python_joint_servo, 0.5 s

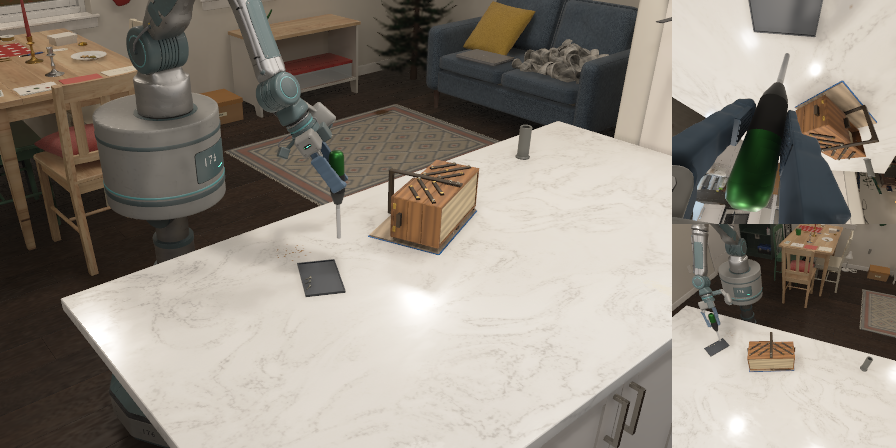R joints 25 38 114 84 22 -121, 605 -166 1004, 51 17 -84, -31 95 0, 36. Torso joints 305. Base. Camera 1124 -1556 1674, -31 83 -47, 94 35 -1
arm.servo_j([0.436, 0.658, 1.998, 1.467, 0.379, -2.116])
arm.gripper.move(0.036)
torso.move(0.305)
base.move(0.000, 0.000, 0.000)

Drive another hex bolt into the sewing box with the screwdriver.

arm.servo_j([0.580, 0.769, 2.010, 1.789, 0.381, -2.459])
arm.gripper.move(0.000)
